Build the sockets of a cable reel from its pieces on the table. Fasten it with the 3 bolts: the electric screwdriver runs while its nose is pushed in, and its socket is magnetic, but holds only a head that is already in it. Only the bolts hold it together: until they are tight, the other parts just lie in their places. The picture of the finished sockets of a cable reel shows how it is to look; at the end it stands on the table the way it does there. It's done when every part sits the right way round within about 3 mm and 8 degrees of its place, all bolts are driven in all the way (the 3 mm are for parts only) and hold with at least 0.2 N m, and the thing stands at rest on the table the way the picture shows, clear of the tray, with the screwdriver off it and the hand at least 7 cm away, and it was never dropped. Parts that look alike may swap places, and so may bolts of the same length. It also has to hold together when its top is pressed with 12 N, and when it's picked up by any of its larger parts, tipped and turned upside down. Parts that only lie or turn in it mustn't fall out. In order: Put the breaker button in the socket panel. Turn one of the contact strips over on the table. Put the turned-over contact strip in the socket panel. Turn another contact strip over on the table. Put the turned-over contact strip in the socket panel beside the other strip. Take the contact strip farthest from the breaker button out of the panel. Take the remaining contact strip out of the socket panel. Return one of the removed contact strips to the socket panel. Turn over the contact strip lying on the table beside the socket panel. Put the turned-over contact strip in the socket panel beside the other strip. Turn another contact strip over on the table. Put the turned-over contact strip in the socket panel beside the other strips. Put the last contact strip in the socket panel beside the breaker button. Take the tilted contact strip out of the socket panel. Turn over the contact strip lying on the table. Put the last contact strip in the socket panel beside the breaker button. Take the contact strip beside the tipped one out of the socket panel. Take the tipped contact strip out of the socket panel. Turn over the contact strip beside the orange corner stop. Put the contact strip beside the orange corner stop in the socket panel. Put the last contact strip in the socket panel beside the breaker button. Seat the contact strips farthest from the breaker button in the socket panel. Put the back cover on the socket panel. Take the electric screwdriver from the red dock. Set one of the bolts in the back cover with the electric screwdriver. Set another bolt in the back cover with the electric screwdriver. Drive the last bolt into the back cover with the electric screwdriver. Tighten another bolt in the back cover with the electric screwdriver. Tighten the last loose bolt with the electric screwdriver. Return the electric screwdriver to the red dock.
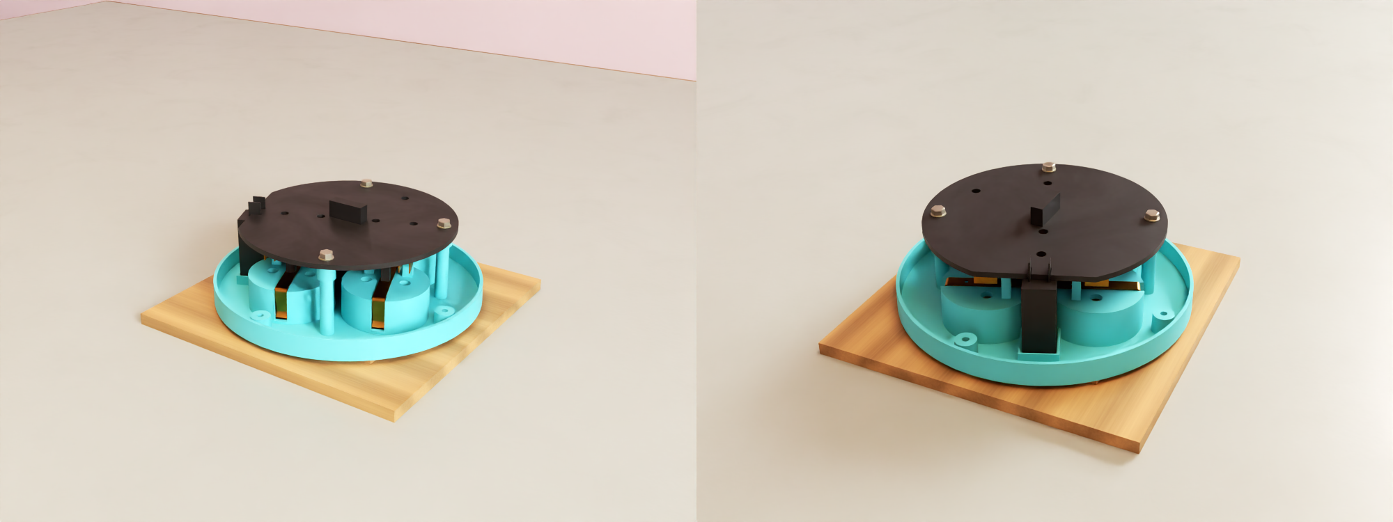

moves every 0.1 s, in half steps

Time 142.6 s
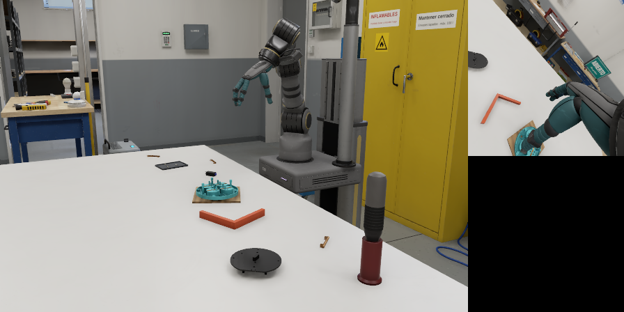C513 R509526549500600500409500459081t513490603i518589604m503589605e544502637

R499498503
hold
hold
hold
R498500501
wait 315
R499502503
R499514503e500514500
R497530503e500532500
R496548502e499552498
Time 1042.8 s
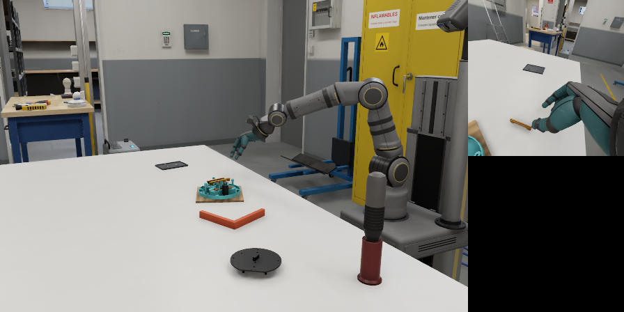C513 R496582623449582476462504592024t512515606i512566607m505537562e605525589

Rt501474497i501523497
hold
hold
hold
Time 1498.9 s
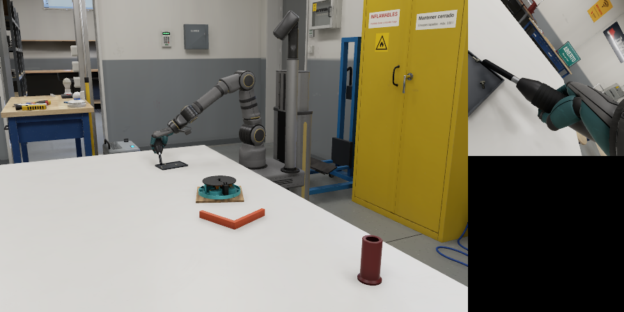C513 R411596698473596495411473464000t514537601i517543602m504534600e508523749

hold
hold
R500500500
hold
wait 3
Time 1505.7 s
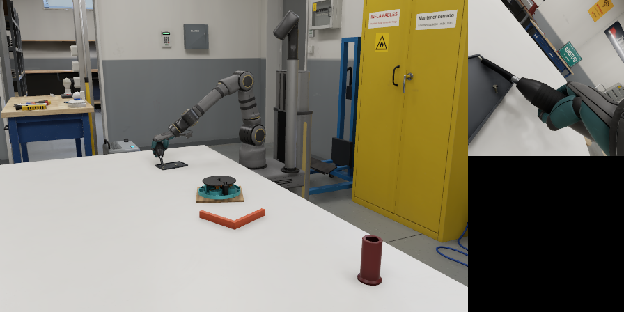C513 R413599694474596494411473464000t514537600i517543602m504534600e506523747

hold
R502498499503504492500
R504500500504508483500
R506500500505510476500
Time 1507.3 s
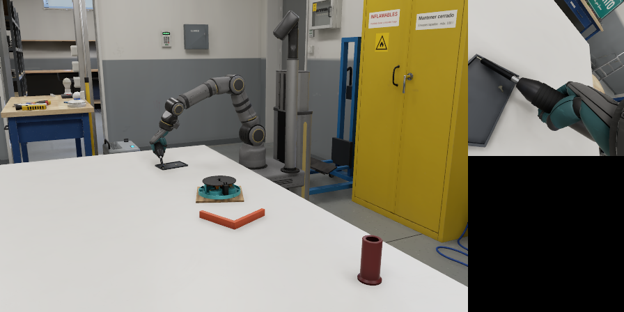C513 R418599695522597508404523485000t513537600i517543602m504534600e495528741

R504494500507512474500
R504496500507512474500
R504496500507512474500
R504496500507512474500
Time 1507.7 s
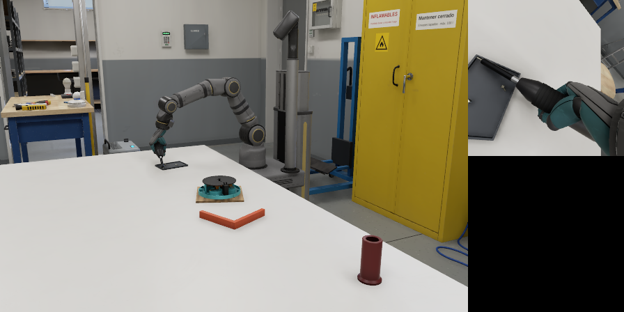C513 R419598695537592509408538492000t513537600i517543602m504534600e490531739

R504494498507512474500
R504494498507512474500
R506494498507514474500
R504494498507514474500
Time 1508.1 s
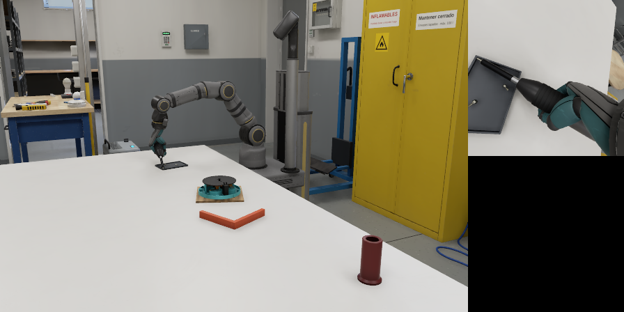C513 R421598695552585510415552500000t513537600i517543602m504534600e484535736

R504494500507512475500
R503494501507512475500
R503494501507512475500
hold
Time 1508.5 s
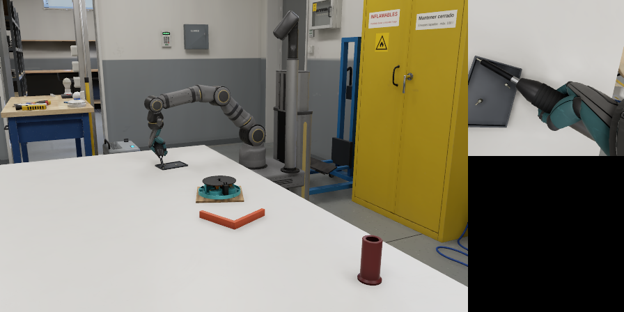C513 R422597695564576509423564509000t513537600i517543602m504534600e479540733

R500496500503504490500
hold
R498498501
hold
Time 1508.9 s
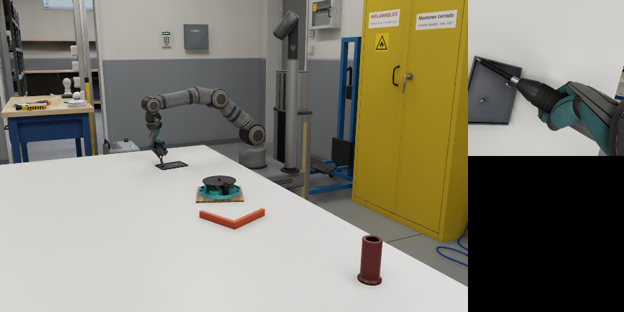C513 R422597695568573509427567511000t513537600i517543602m504534600e477542732

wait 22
Rm500498499
hold
hold
hold
hold
R497498499500500504500
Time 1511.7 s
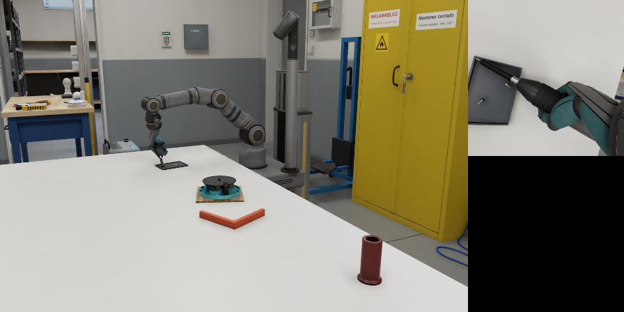C513 R422597695568573509427567510000t513537600i517543602m504534600e476543732

R495498498496496512500
R495500498495492519500
R495500498493490526500m500497499
R496500500493488526500
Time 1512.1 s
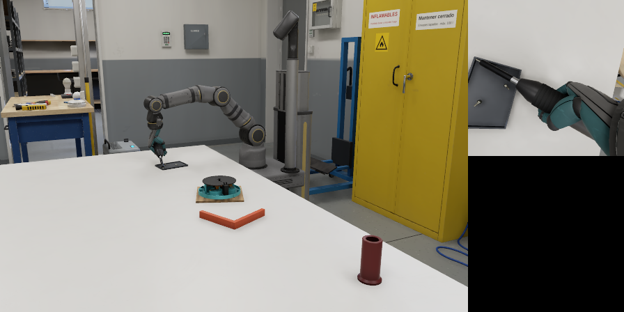C513 R421597695561579509421561506000t513537600i517543602m504534600e480539734

R495500498492488529500
R495500498492488529500
R495500498492488529500
R495500498493488526500m500497498
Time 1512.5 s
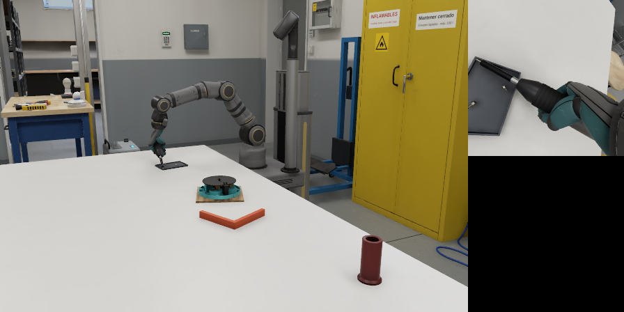C513 R420598695547588509412548498000t513537600i517543602m504534600e486534737

R495500498493488526500
R494498496493490526500
R494498496493490526500
R494498496492488527500
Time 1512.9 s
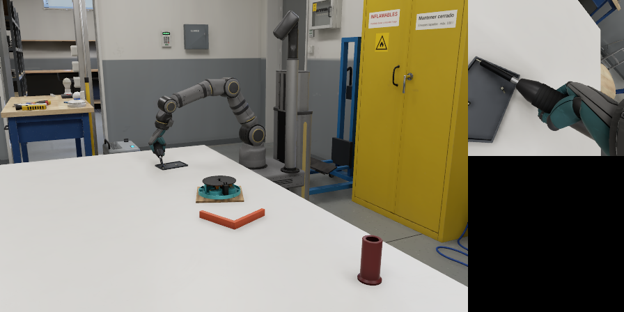C513 R418598695534594509407534490000t513537600i517543602m504534600e491530739

R495500498492488529500
R495498498492488529500
R495498498494488528500
R494498496493488526500
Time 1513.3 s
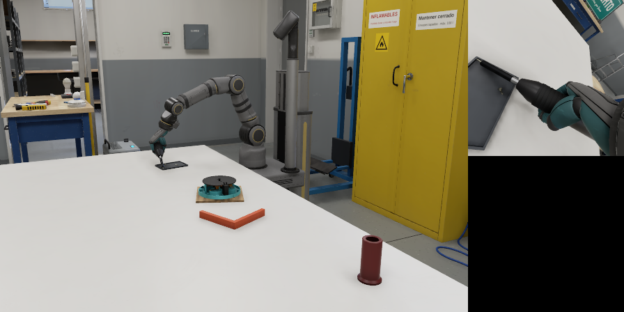C513 R417599695518598506403519482000t513537600i517543602m504534600e496527742

R492498497493488526500
R494498496492488527500
R494496496492488527500t506528483
R494496496492490527500
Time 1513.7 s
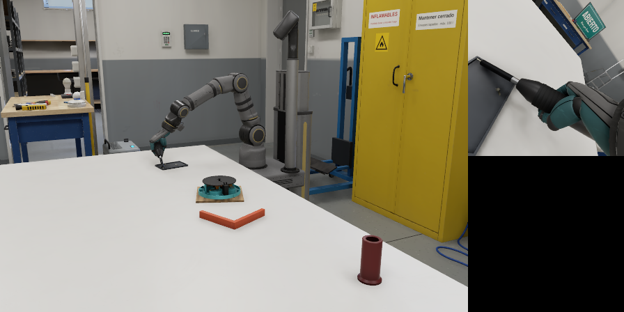C513 R415599694503600503403503475000t513537600i517543602m504534600e500525744

R492496497493490526500
R492496497493488526500
R494496496493488526500
R494496496492488527500
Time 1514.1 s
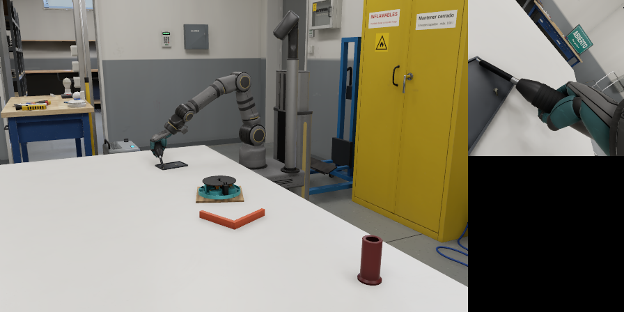C513 R413598694488599499406488468000t513537600i517543602m504534600e504524746

R495496498492490527500
R496496500494490522500
R497496499495494515500
hold
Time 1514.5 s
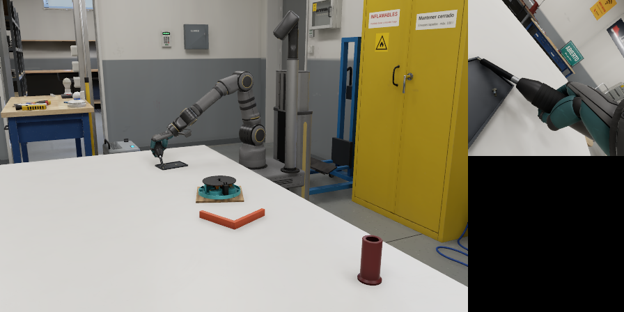C513 R412598693475597494411474463000t513537600i517543602m504534600e506524746

hold
R499498503
hold
hold
hold
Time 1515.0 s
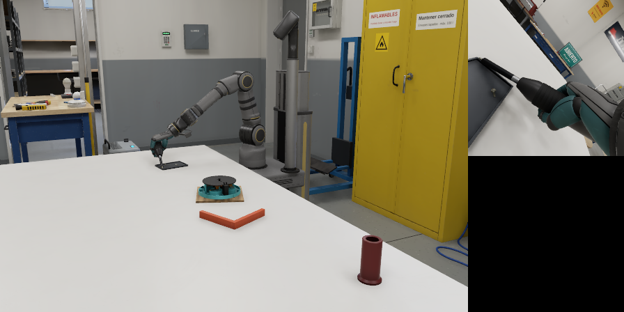C513 R412598693474596493411473464000t514537600i517543602m504534600e506524746

hold
hold
hold
hold
hold
hold
hold
hold
hold
hold
hold
Rm500498499
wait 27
R501494502
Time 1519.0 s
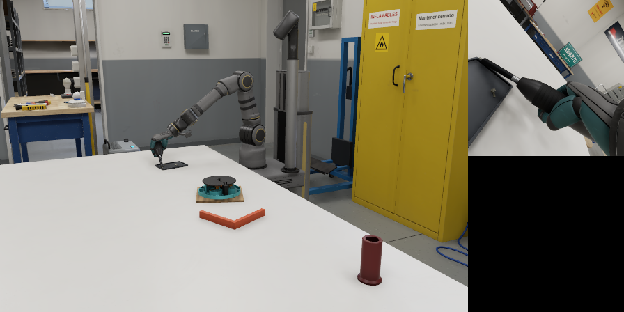C513 R412598693474596493411473464000t514537600i517543602m504534600e506524746

R501486502
R500476504
R500468504
R500466504
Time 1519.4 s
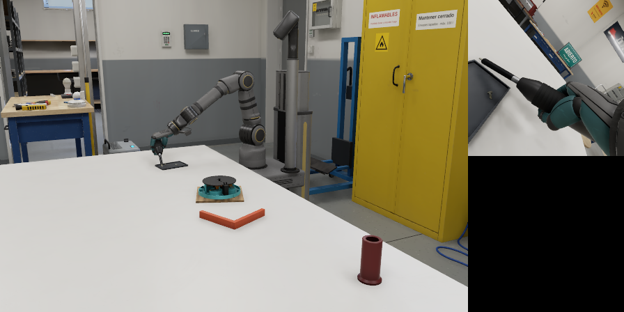C513 R412595693474596493411473464000t514537600i517543602m504534600e507523747

R502468504
R502476504
hold
hold
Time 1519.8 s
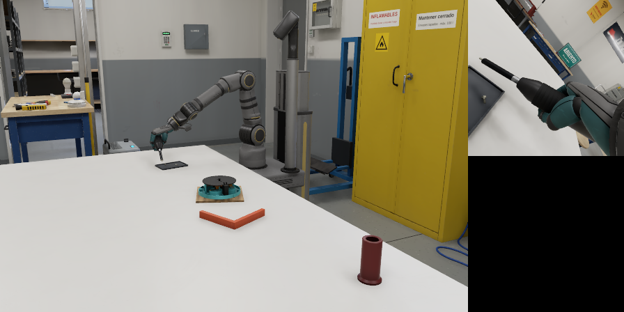C513 R412591694474596493411473463000t514537600i517543602m504534600e508523749

hold
hold
hold
hold
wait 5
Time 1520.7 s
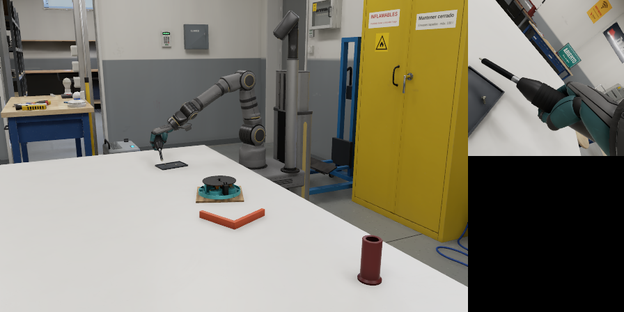C513 R412591694474596493411473464000t514537600i517543602m504534600e508523749

hold
hold
hold
hold
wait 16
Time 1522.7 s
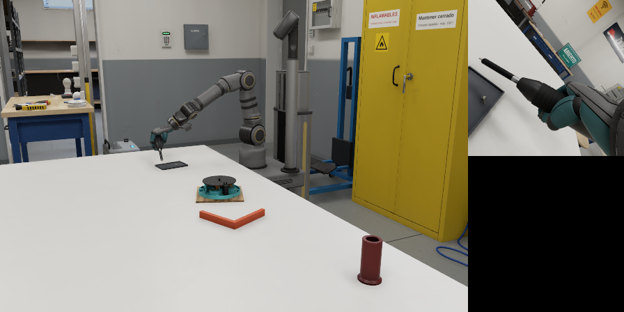C513 R412591694474596493411473464000t514537600i517543602m504534600e508523749

hold
hold
hold
hold
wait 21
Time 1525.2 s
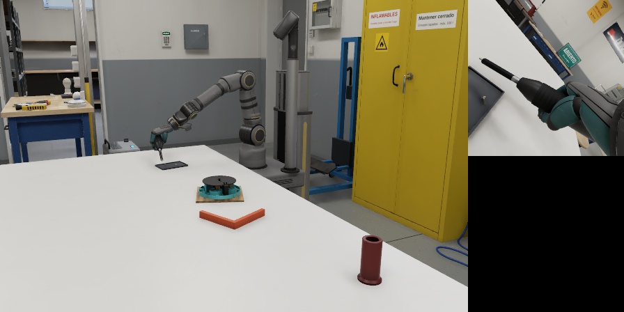C513 R412591694474596493411473464000t514537600i517543602m504534600e508523749

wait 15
Rm500497498
hold
hold
hold
hold
Rm500498499
hold
hold
R500496500
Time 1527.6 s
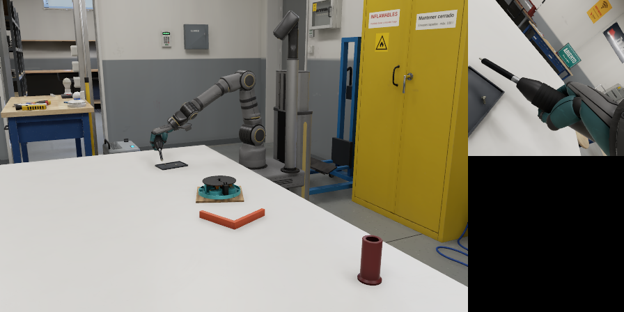C513 R412591694474596493411473464000t514537600i517543602m504534600e508523749

R502482499
R503464501
R503438501
R501418502
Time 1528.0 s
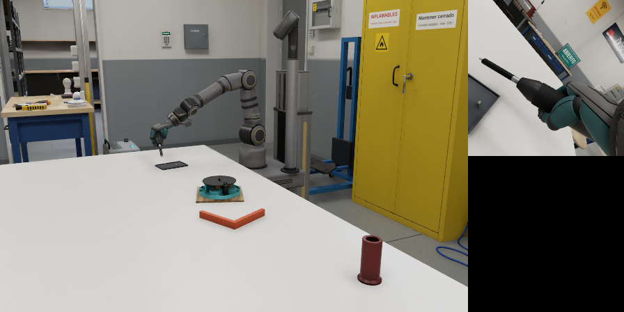C513 R412585694473596493411473464000t514537600i517543602m504534600e510523750

R498406501
R496406502
R496424502
R498446501
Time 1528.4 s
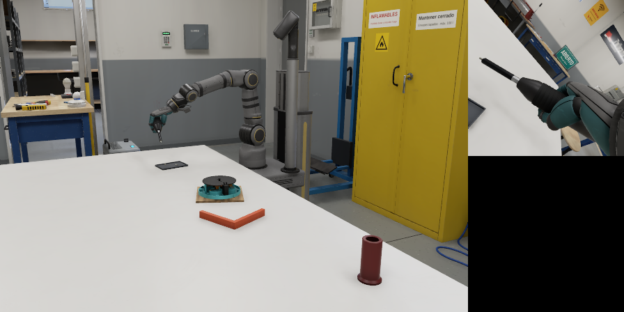C513 R412571694474596493411473464000t514537600i517543602m504534600e512522752

R500470500
hold
hold
hold
R499496503
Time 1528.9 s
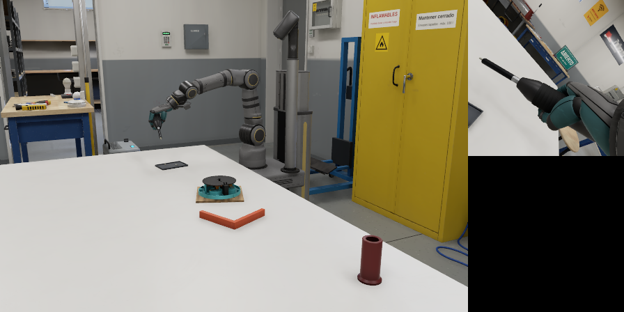C513 R412569694474596493411473464000t514537600i517543602m504534600e513522752

hold
hold
hold
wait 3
B500502500
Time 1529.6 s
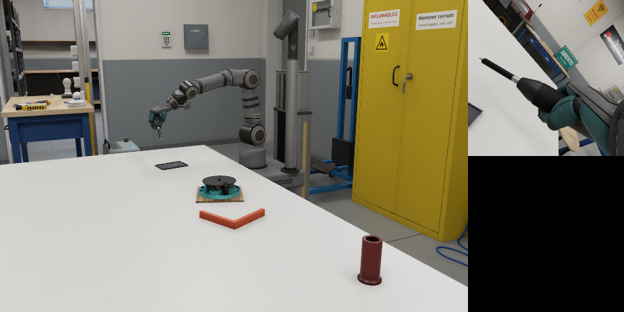C513 R412568694474596493411473464000t514537600i517543602m504534600e513522752

B500507500
B500515500
B500522500
B500529499
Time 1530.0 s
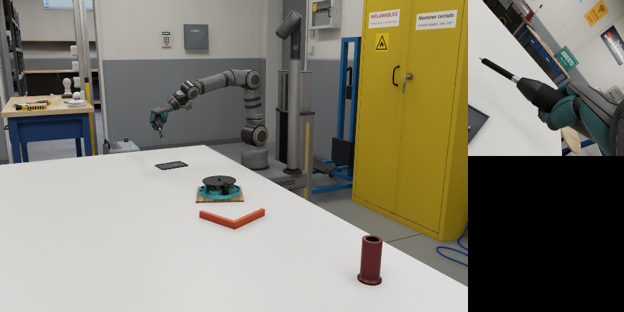C513 R415568688474596493411473464000t514537600i517543602m504534600e515522747

B500536499
B500543499
B500548500
B500553500
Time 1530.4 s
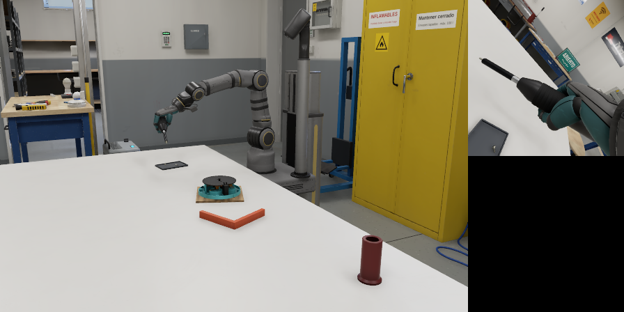C513 R422568671474596493411473464000t514537600i517543602m504534600e522522731

B500558499
B500563499
B501567499
B501570499
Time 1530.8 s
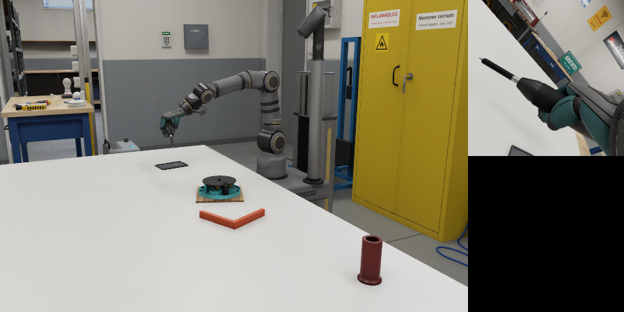C513 R432568647473596493411473464000t514537600i517543602m504534600e532522708

B500573499
B500574499
B500575499
B500576499
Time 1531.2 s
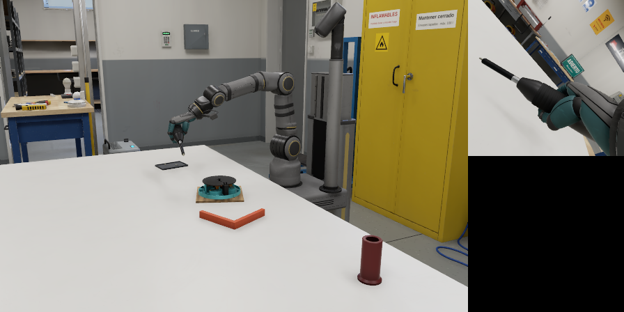C513 R444568619474596494411473464000t514537600i517543602m504534600e544522680

B500576499
B500574499
B500572499
B500570499
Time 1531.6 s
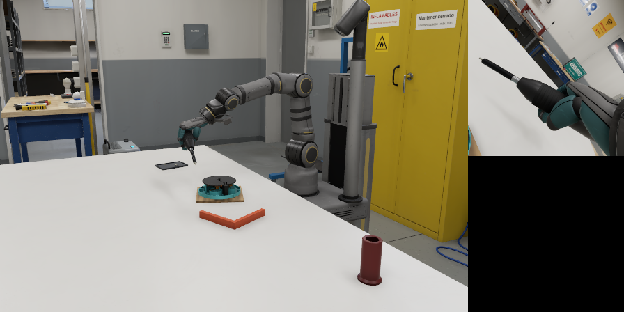C513 R456568591473596494411473465000t514537600i517543602m504534600e556522651

B501568499
B501564499
B500559499
B500554499
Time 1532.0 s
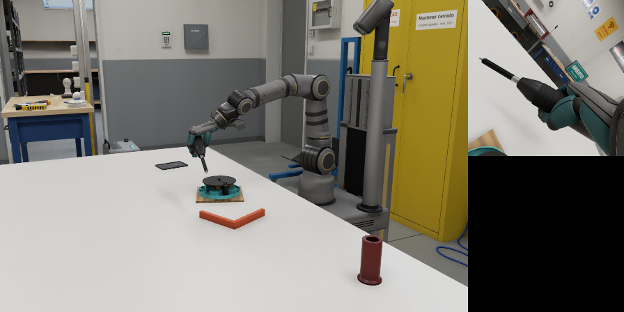C513 R466568567473596494410473465000t514537600i517543602m504534600e566522626

B500548499
B500543500
B500537500
B500530500
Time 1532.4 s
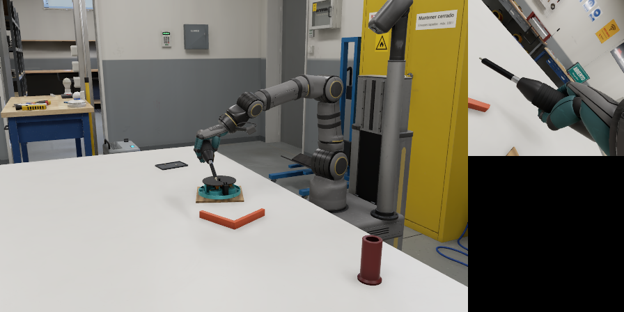C513 R473568551473596494410473465000t514537600i517543602m504534600e573522609

B500523499
B500515500
B500508500
hold
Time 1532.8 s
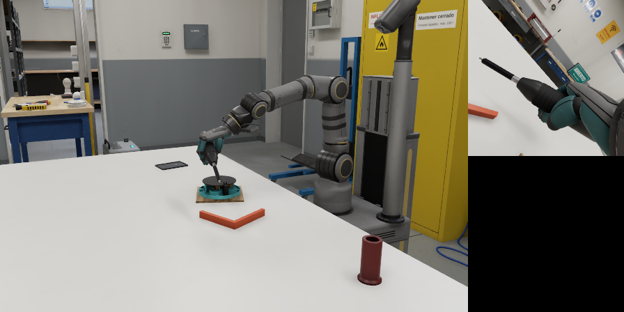C513 R475568546473596494410473465000t514537600i517543602m504534600e576522603

hold
hold
hold
hold
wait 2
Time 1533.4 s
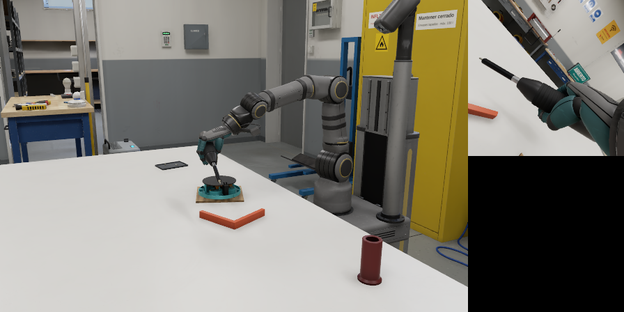C513 R475568546473596494410473465000t514537600i517543602m504534600e576522603

hold
hold
hold
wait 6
R501496502
